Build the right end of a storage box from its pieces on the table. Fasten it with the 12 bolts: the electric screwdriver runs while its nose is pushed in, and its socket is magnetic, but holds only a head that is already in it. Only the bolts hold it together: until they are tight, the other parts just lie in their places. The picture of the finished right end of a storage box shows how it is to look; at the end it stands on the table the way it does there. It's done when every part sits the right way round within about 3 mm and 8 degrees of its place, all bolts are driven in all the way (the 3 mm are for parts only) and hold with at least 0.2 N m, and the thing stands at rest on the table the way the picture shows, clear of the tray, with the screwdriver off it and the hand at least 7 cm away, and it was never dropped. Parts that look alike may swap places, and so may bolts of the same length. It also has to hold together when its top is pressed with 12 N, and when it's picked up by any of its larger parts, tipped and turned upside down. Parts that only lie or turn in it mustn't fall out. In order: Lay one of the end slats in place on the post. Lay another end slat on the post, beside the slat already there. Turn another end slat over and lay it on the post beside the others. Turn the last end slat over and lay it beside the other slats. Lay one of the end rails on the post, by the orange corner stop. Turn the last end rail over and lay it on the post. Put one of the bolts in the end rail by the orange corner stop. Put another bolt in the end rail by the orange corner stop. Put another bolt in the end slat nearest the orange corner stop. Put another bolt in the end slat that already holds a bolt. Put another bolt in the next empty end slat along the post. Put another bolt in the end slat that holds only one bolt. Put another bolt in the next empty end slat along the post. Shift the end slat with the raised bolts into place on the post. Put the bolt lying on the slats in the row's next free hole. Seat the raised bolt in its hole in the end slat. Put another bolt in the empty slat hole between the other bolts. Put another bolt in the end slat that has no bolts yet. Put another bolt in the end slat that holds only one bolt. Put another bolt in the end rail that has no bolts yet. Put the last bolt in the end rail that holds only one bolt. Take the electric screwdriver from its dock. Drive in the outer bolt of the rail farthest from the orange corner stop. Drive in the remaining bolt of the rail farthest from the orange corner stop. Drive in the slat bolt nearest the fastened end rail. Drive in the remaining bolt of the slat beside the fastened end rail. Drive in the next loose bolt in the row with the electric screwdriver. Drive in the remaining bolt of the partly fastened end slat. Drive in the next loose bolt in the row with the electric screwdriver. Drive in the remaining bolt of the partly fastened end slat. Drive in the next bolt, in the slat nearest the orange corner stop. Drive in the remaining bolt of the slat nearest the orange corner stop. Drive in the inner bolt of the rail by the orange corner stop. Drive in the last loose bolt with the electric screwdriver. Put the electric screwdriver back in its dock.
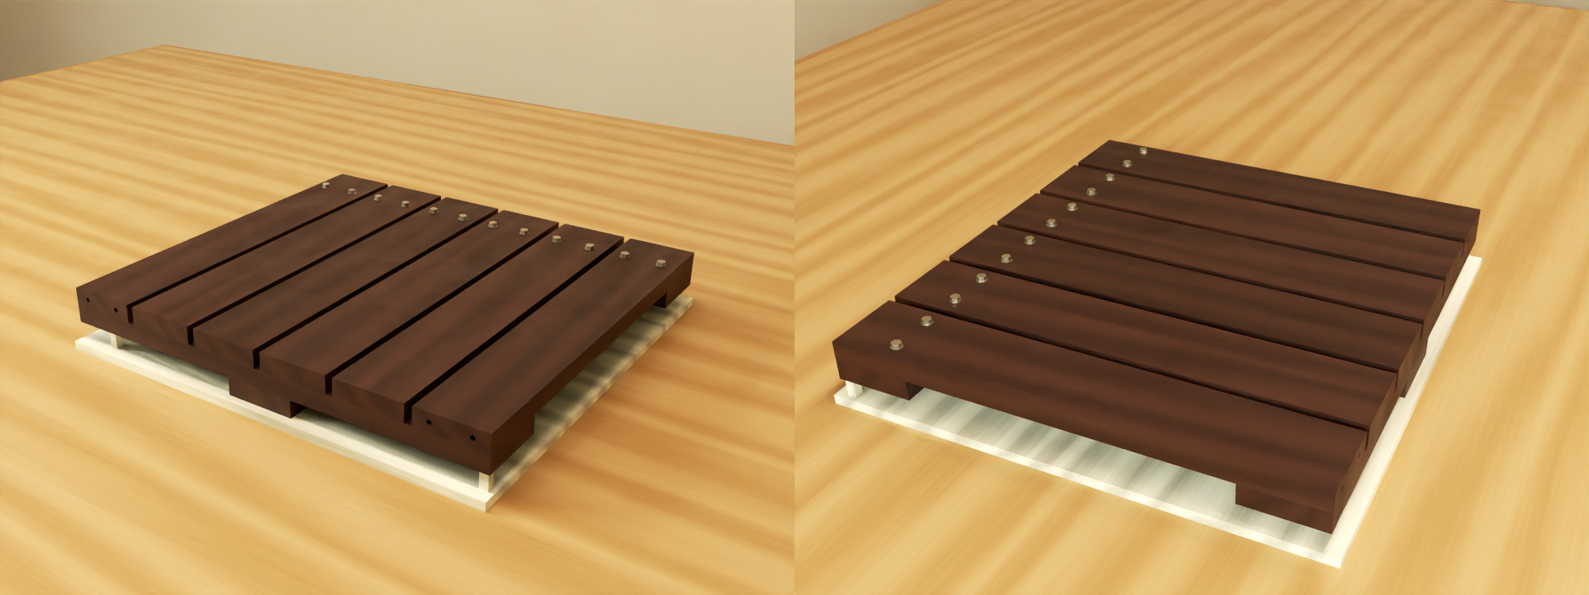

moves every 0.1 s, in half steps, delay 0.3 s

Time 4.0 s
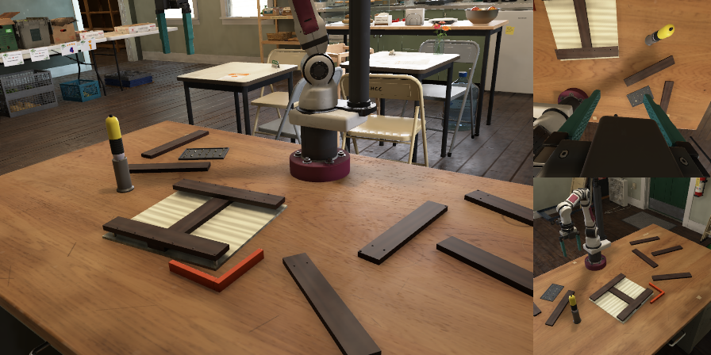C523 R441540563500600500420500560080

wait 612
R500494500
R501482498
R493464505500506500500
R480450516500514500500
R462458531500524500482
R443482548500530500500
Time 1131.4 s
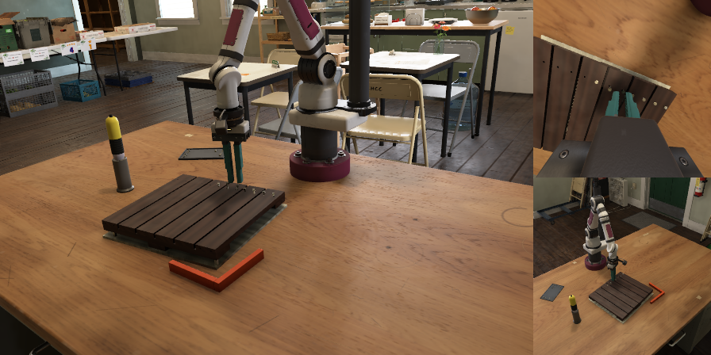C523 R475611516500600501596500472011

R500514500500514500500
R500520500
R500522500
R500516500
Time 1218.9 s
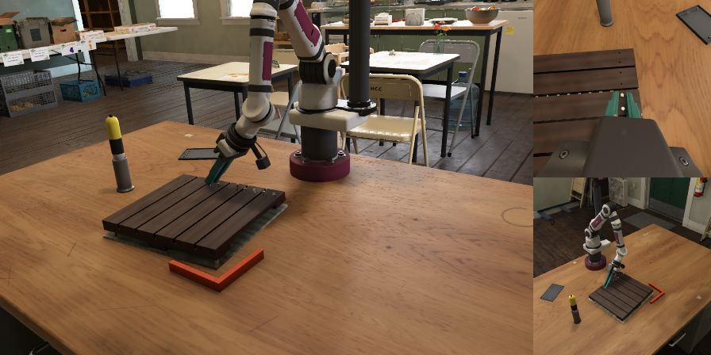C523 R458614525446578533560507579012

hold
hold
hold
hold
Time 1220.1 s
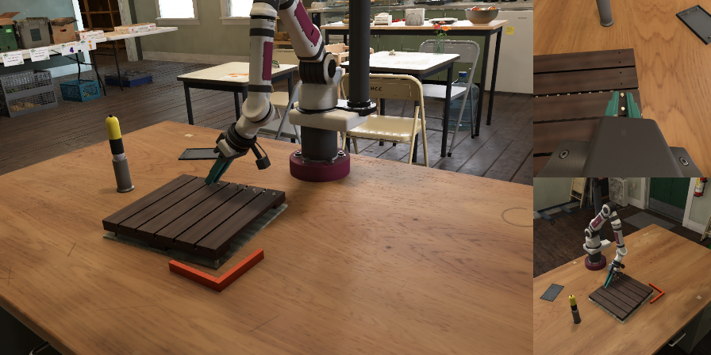C523 R458614525446578533560507579012

hold
hold
hold
hold
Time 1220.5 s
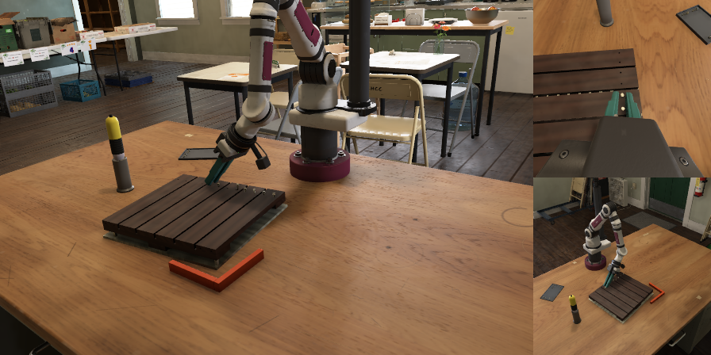C523 R458614525446578533560507579012

hold
hold
hold
hold
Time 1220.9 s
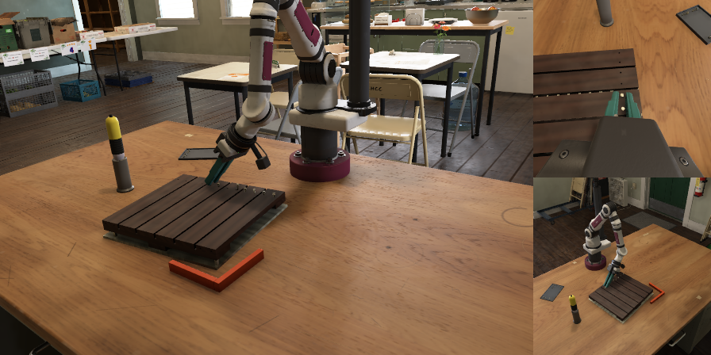C523 R458614525446578533560507579012

hold
hold
hold
hold
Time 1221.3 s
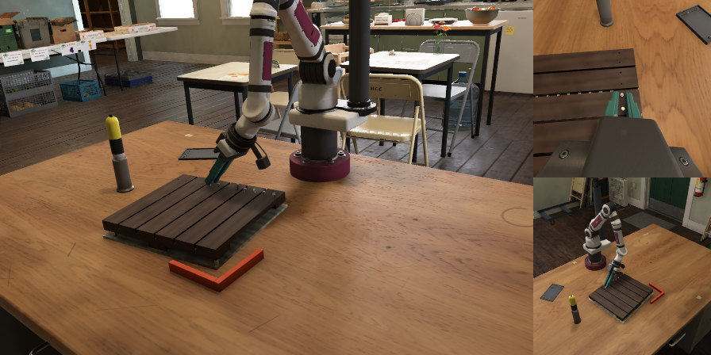C523 R458614525446578533560507579012

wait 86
R500498500
R500490500499498497500
R501482498498494495500
R506482494494484490500
R508486490492474486500
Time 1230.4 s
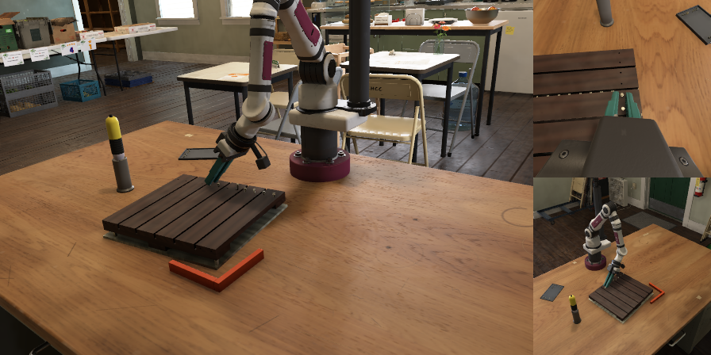C523 R458613525447578533560507580012

R510490490492468482500
R511494488493468480500
R514496487495468481500
R516498488495468481500
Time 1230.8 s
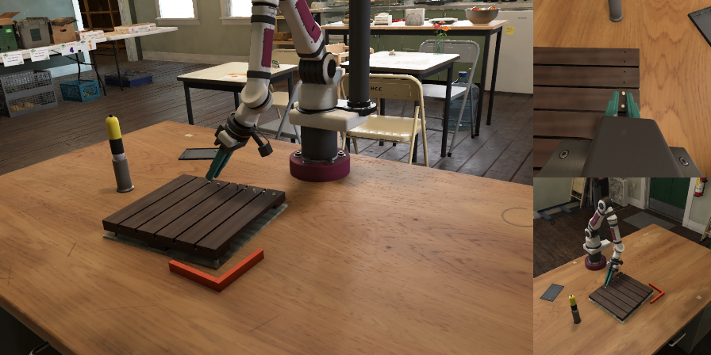C523 R459610524450584521547506588012

R518500489496470479500
R518502487498470478500
R516502488499472481500
R514502492500476484500
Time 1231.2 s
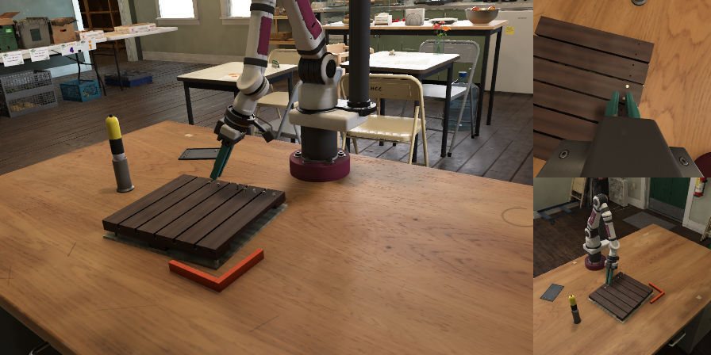C523 R463610521459591507527504596012

R513502493499478486500
R513500493498480487500
R511500492500482488500
R511502492502482488500
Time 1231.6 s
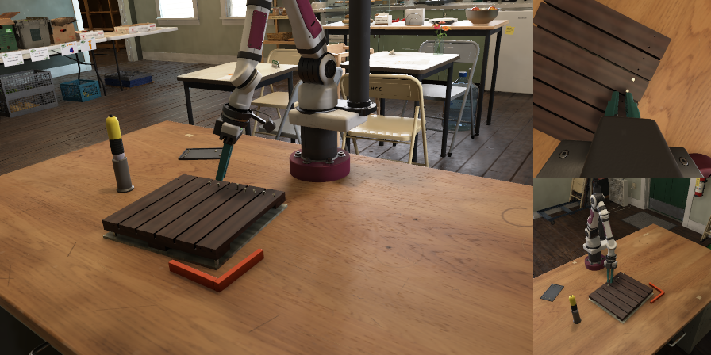C523 R466610519470595500509503600012

R512502495502482488500
R514500496502480488500
R514500496502480488500
R515502494503478486500
